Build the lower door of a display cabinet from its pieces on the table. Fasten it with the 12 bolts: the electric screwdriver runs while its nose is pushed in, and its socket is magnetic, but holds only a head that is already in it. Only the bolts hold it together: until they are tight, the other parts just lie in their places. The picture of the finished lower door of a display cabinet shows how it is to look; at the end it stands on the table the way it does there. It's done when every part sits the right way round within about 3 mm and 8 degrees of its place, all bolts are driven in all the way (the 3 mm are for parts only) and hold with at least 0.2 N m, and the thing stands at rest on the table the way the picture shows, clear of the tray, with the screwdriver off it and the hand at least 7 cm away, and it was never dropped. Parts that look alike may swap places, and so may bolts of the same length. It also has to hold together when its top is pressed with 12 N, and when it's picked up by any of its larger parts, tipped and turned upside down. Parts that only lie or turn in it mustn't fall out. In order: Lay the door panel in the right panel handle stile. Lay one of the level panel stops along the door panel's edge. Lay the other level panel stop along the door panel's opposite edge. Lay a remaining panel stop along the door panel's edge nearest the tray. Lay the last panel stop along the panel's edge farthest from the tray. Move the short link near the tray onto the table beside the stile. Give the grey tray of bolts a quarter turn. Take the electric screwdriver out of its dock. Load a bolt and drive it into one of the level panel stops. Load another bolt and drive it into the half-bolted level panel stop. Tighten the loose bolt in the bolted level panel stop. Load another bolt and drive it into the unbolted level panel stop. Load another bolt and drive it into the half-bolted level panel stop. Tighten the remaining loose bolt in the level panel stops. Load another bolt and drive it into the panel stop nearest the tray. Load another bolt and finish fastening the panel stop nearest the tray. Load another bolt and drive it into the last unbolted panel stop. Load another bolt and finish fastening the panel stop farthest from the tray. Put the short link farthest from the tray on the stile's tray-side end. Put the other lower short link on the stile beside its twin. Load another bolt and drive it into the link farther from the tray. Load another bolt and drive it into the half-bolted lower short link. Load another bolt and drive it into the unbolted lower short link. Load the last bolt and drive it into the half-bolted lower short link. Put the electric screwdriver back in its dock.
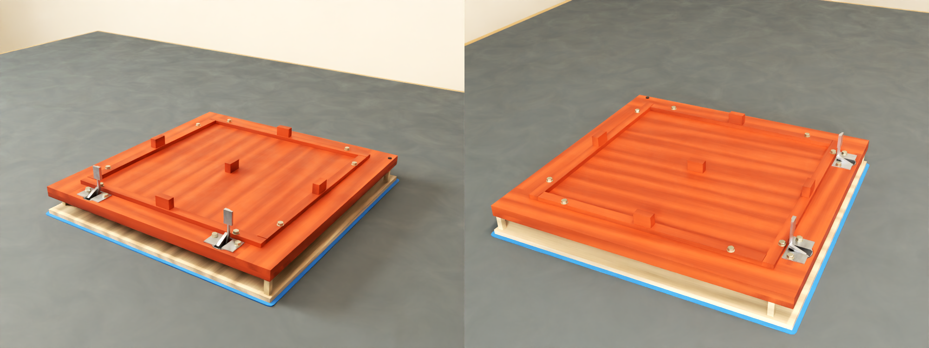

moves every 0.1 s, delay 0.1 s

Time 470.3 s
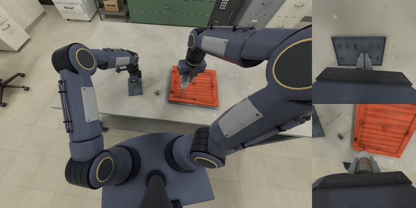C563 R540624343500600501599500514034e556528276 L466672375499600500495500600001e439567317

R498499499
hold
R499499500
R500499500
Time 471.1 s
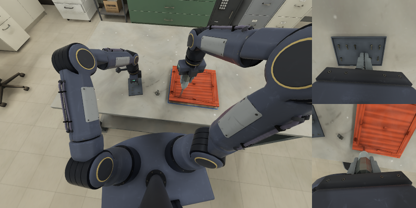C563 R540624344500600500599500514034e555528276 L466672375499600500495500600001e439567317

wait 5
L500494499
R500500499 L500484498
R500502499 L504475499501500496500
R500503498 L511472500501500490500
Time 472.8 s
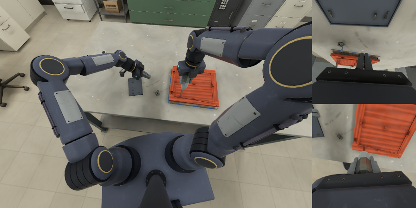C562 R540625344501600501599499514034e555528277 L494656379574566509489498599001e409582316

R500503499 L531488506503498467500e473571504
R500502500 L528488505503499469500
L522490504502499475500
R501502499 L515493503501499482500
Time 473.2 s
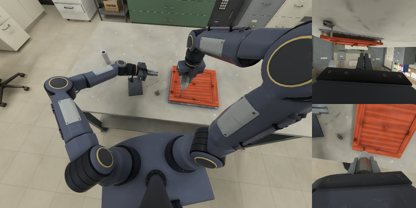C563 R540625344501600500599499514034e554528277 L507650382596525513487500599001e402610317

L509495501501499490500
hold
R500501498 L501499499500500499500
R500499498
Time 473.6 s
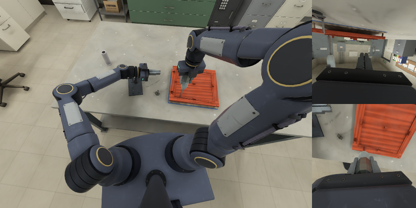C562 R540625344501600500599499514034e554528277 L508649382597519514486501599001e402616317

R500498498
R500497499
R500497499
hold
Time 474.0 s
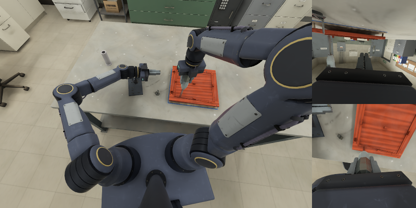C563 R540625344501600500599499514034e555528276 L508649382597519514486501599001e402616317

hold
hold
hold
hold
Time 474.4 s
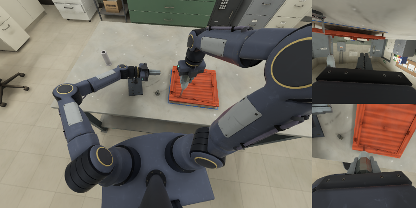C563 R540625344501600500599499514034e555528276 L508649382597519514486501599001e402616317

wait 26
R500495498
R500487498
R500477499
R500467499
R499462500
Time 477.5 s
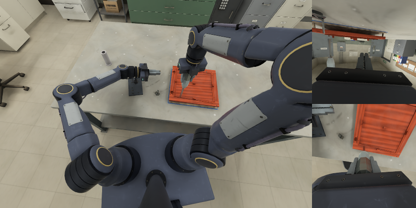C563 R540618343500600501599499514034e559528273 L508649382597519514486501599001e402616317

R494461506
R488466514
R478478523
R471488531e454502526
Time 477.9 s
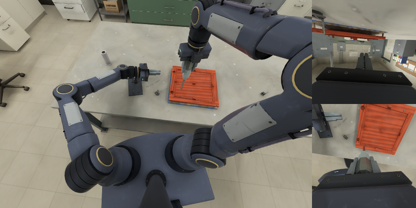C563 R536603348500600500599500514034e554528276 L508649382597519514486501599001e402616317

R467494535
R466496537
R466496538
R467496538
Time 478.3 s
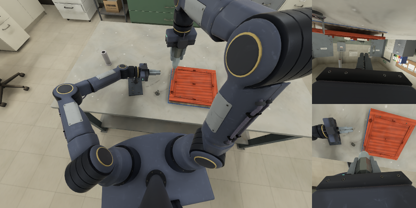C563 R522601364501600500599499514034e536532290 L508649382597519514486501599001e402616317

R469496536
R472497532
R479497524
R487497515
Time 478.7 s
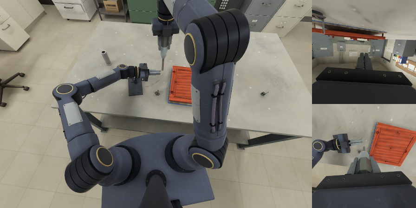C563 R508600380501600500599499514034e526541303 L508649382597519514486501599001e402616316

R494498506
R499498501
hold
hold
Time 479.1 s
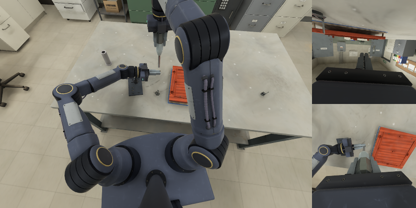C563 R506600382501600500599499514034e524542305 L508649382597519514486501599001e402616316

hold
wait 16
R502502498
R505510498
R505515498
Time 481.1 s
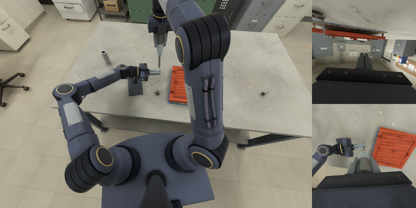C563 R507602382501600501599499514034e525542305 L508649382597519514486501599001e402616316

R504515498
R502510498
R501505497e496501500
R501502498
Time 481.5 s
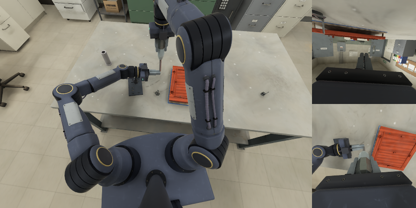C563 R508608381501600500599499514034e524542304 L508649382597519514486501599001e402616316

R501500500
R501500501
R500500500
R499500499
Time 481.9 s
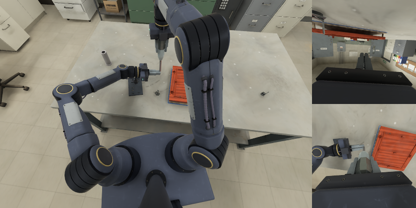C563 R508608382501600500599499514034e524542305 L508650382597519514486501599001e402616316

R499501498
R500503498
R501504498 L501497499
R501505499 L501496499501500497500
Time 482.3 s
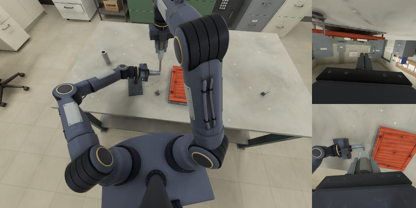C563 R508609382501600501599499514034e524542305 L508650382597519514486500599001e402615316

L502496499501500494500
R500504499 L502497499501500492500
L502497499501500491500
L501497499501500491500
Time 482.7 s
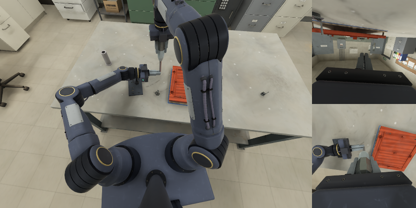C563 R508610382501600501599499514034e524542305 L509650382599508514486501599001e402622316

L501497499502500492500
R500502498500500501500 L501497499502500493500
hold
R500501499
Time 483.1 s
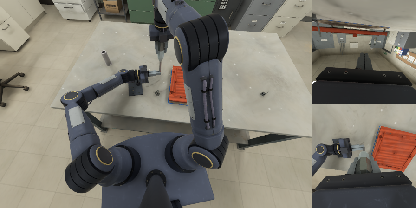C563 R508610382501600501599499514034e524542305 L509650382599501514486500599002e402629315

R500499499
R500498499
R501498498 L501498499
R501498498
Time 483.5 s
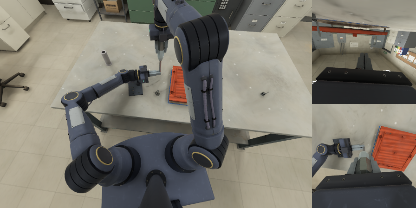C563 R508609382501600501599499514034e524542305 L509649382599501514486500599001e403629315

hold
hold
R500499499
hold
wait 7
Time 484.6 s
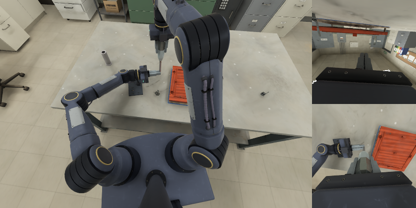C563 R508609382500600501599499514034e524542305 L509649382599501514486500599001e403629315

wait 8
R500498499 L500499499500500500514
L501499499500500500506
hold
R500498498
hold
hold
L500500499
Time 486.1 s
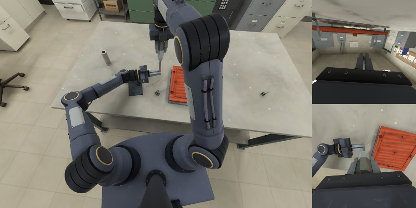C563 R508609381500600501599500514034e524542305 L509649382599501514486500599004e403629315

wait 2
L500499499
R501497499
R501495499
R501493499
R502490499
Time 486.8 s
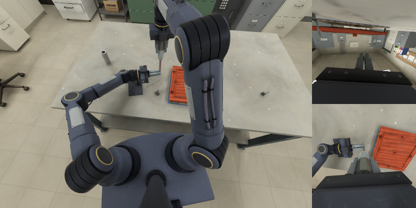C563 R508608381500600500599500514034e524542305 L509649382599501514486500599004e403629315

R503487499
R507488500
R510491500
R511494501
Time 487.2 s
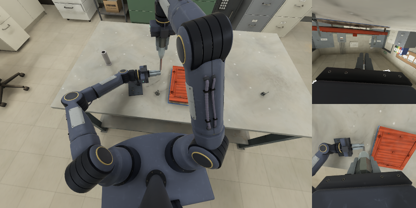C563 R510604382500600500599500514034e526541305 L509649382599501514486500599004e403629315

R510497500
R507498500
R502498499
hold
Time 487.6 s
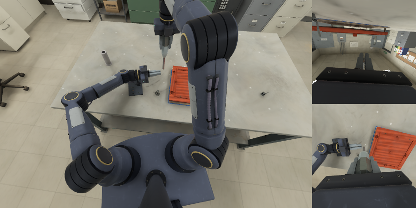C563 R513604382500600501599500514034e527541305 L509649382599501514486500599004e402629315

hold
hold
hold
hold
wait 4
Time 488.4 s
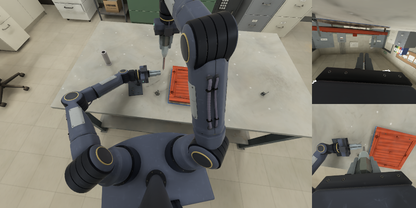C563 R513604382500600501599500514034e527541305 L509649382599501514486500599004e403629315

hold
hold
hold
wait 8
R502498498 L499499499
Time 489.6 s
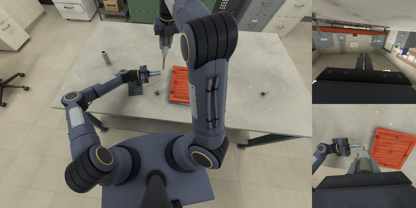C563 R513604382500600501599500514034e527541305 L509649382599501514486500599004e403629315

R509499493 L493499498502500501500
R518499488 L486500496504500503500
R529499481 L485501494512501509500
R537500476 L487503493521502515500
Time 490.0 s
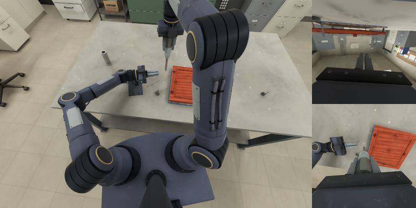C563 R522604376500600501599500514034e532537300 L503650380599508514488486598004e399626313

R541501473 L488505493526503518500
R543501472e524487477 L488505493527505519500e491477497
R541501473 L488504493526507519500
R542501473 L487505493526508519504
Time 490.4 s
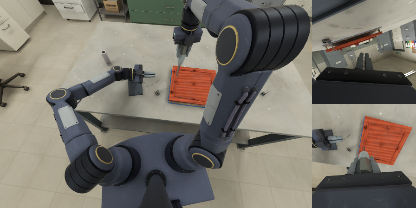C563 R538605367500600501599500514034e544531289 L498652378595527513501451587004e395616311

R543501472 L488505492526510520500
R543501471 L488505492525512520500
R543501471 L487504493524514519500
R542501472 L486505493523515518500e501479498
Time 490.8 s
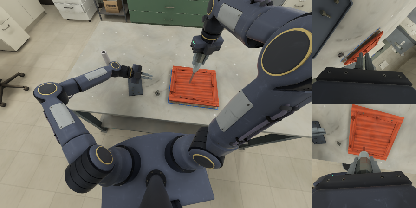C563 R559607353500600501599500514034e559529278 L492655375585551512537426556007e394603310

R542501472 L486504492523516519500
R540501472 L487503492521517519500
R540501473 L486503492520519519500
R537502475 L486504493519520518500
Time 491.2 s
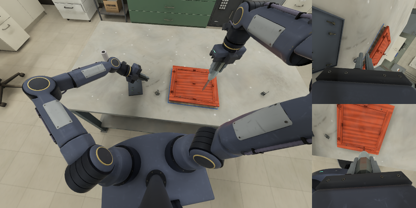C563 R575608343500600501599500514034e575532266 L487656372573568511564427523007e395593309

R527507482 L485504493518522518500e505485500
R515513489 L485503493517523518500
R505516496 L485503493515523517500
R501515498 L485504492514524517500
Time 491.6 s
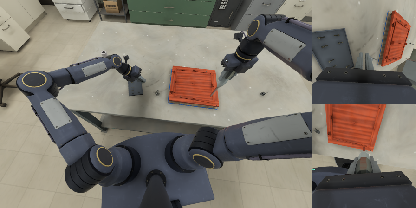C562 R583614338500600501599500514034e580533263 L480659370556583508582446480007e397586309

R499508499 L485503492512525517500
L484502492511527518500
R500498499 L484502492510527517500e509492502
L484502492508528516500
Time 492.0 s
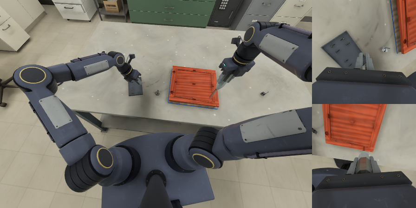C563 R583616338500600501599500514034e578533264 L473660367536593505576474441007e401581310

L485502492506528516500
L485501493505528516500
L484502492503529516500
L484502492502528515500
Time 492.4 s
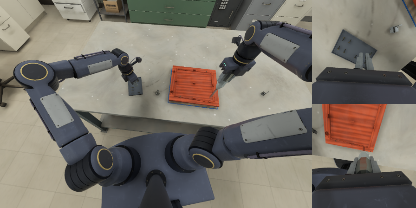C563 R583616338500600501599500514034e579533263 L466661364514599501547495412007e405577311

L488505494501522512500e508500506
L492509496500514508500
L496513498499508505500
L499515499
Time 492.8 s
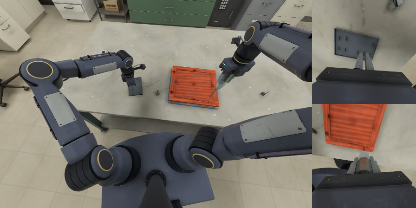C563 R583617338500600501599500514034e578533264 L463665362500600500524500403007e408578313

L500510499
hold
hold
hold
hold
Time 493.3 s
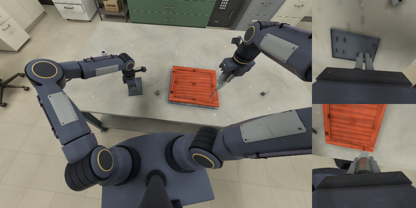C563 R583617338500600501599500514034e578533264 L463668362500600499524499403007e408580314

hold
hold
hold
hold
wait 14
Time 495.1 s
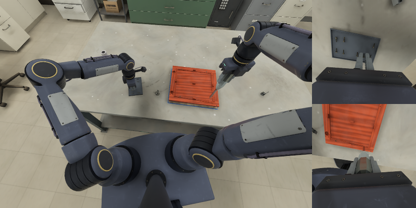C563 R583617338500600501599500514034e578533264 L463668362500600499524499403007e408580314

hold
hold
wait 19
R499499498 L499500499
R499503494 L500504499501503500500
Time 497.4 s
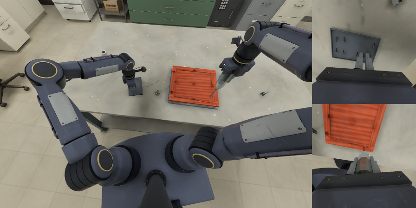C563 R583617338500600501599500514034e578533264 L463668362500600500524500403007e408580314

R499507490 L501509498501505500500
R500509490 L501511498500504499500
R500508494 L500509498500502499493
R499505497 L499505499
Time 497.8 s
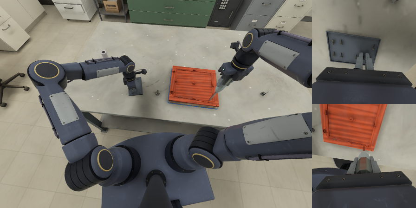C563 R583621335500600501599500514034e581534262 L463672362501600500519500402007e408582315

R499502499
R500500499
R500500499
R499499500
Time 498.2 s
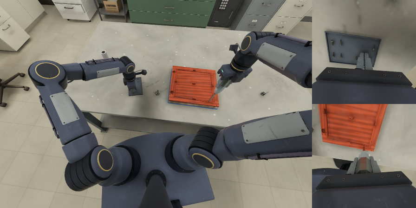C562 R583622335500600501599500514034e580533262 L463672362501600500519500402001e408582315

R499498501
hold
R498499498
R498499497
